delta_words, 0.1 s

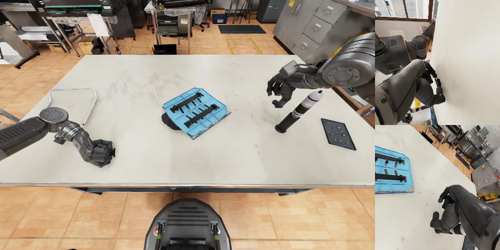R 304 317 339, 0 100 0, 1 0 100, 16, tips 17 26 106, 17 69 108, 6 43 74, -10 40 66, -21 39 60. L -306 486 208, 72 67 21, -28 0 96, 16, tips 18 -25 107, 17 -68 108, 6 -44 74, -10 -41 66, -22 -39 60. Base. Camera 1250, 0 81 59, 100 0 0

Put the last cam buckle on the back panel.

R right 0 tipaway 0 open 1t500500500m500500500r500500499l500500500 L down 1 tipaway 0 close 1t500499500i500500500m500500500r500500500l500500500 B500500500
